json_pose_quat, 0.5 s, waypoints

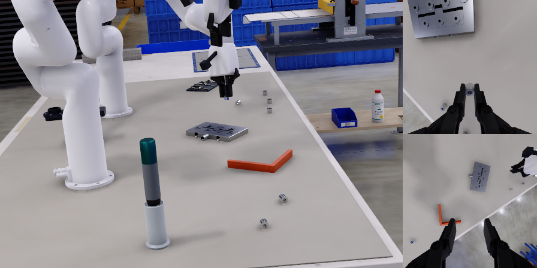R 432 -207 340, -1 31 -95, 46 84 27, 49. L 455 170 95, 0 -27 -96, -73 66 -18, 15. Camera 347 -1870 588, 1 95 -30, 100 -3 -7
{"right": {"position": [0.432, -0.207, 0.340], "rotation": [0.041, -0.235, -0.959, -0.151], "gripper": 0.049}, "left": {"position": [0.455, 0.170, 0.095], "rotation": [0.056, 0.395, -0.909, 0.123], "gripper": 0.015}}

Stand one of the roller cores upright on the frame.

{"right": {"position": [0.511, -0.254, 0.280], "rotation": [0.170, -0.457, -0.824, -0.289], "gripper": 0.028}, "left": {"position": [0.451, 0.125, 0.110], "rotation": [0.206, 0.572, -0.748, 0.265], "gripper": 0.000}}
